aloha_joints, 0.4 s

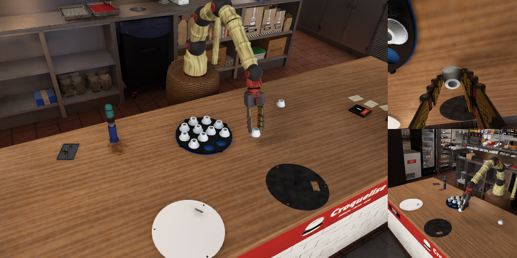R joints 2 20 31 75 -5 31 11, 774 -41 93, 37 -6 -93, 17 99 1, 42. Torso joints 75. Base. Camera 1676 -887 988, -70 38 -61, 46 89 3
[0.040, 0.352, 0.540, 1.312, -0.084, 0.548, 0.192, 0.32, 0.075, 0.000, 0.000, 0.000]

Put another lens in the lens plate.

[0.164, 0.301, 0.560, 1.372, -0.034, 0.518, 0.066, 0.17, 0.075, 0.000, 0.000, 0.000]
